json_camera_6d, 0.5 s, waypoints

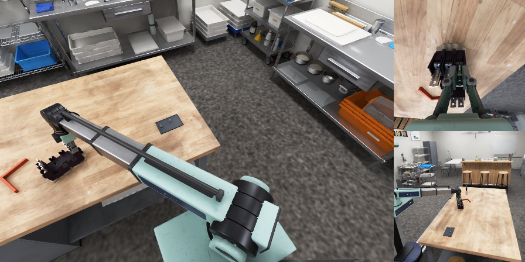R -605 86 909, -15 68 72, 73 56 -38, 10. Base. Camera 899, 0 -58 -82
{"arm": {"position": [-0.605, 0.086, 0.909], "rotation": [0.668, -0.470, 0.577, 0.730, 0.565, -0.384], "gripper": 0.010}, "base": [0.000, 0.000, 0.000]}

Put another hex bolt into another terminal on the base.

{"arm": {"position": [-0.603, 0.087, 0.911], "rotation": [0.668, -0.470, 0.578, 0.730, 0.565, -0.385], "gripper": 0.000}, "base": [0.000, 0.000, 0.000]}
